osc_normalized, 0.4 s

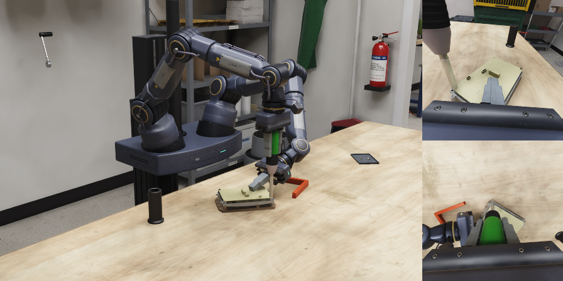R 595 -174 184, 0 0 -100, 1 -100 0, 35. L 522 -171 49, -8 -93 -35, -100 8 0, 0. Base. Camera 1480 -1347 644, -67 69 -28, 72 70 0

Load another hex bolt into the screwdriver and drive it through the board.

[0.003, -0.001, 0.071, 0.000, 0.000, 0.000, 0.47, 0.000, 0.000, 0.000, 0.000, 0.000, 0.000, 0.96, 0.000, 0.000, 0.000]
